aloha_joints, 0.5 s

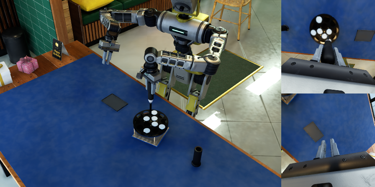R joints 73 73 -62 126 -106 87 -9, 427 -289 286, 42 -1 -91, 78 -50 37, 16. L joints 91 19 -80 80 -91 100 41, 493 61 282, 0 0 -100, -34 -94 0, 35. Torso joints 437. Base. Camera 1542 733 1280, -63 -44 -64, -57 82 -1
[1.588, 0.330, -1.394, 1.395, -1.584, 1.753, 0.716, 0.31, 1.282, 1.267, -1.075, 2.205, -1.857, 1.526, -0.156, 0.14, 0.437, 0.000, 0.000, 0.000]

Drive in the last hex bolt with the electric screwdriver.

[1.569, 0.333, -1.405, 1.399, -1.599, 1.735, 0.713, 0.22, 1.281, 1.267, -1.076, 2.205, -1.857, 1.526, -0.156, 0.14, 0.437, 0.000, 0.000, 0.000]
